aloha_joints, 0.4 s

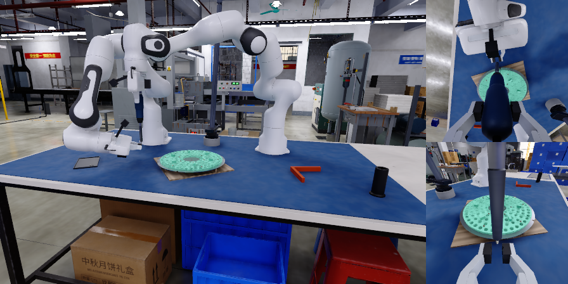R joints -9 38 6 117 55 91 23, 493 -208 103, -46 87 -17, 88 47 0, 14. L joints 25 34 37 81 -21 71 -7, 487 -200 301, 1 0 -100, -94 -33 -1, 36. Camera 1406 326 380, -95 -21 -24, -22 97 1
[0.440, 0.597, 0.643, 1.418, -0.372, 1.240, -0.116, 0.45, -0.162, 0.664, 0.107, 2.049, 0.961, 1.591, 0.396, 0.17]

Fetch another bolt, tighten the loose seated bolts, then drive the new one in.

[0.435, 0.592, 0.657, 1.400, -0.372, 1.265, -0.182, 0.33, -0.162, 0.664, 0.107, 2.049, 0.961, 1.591, 0.396, 0.17]
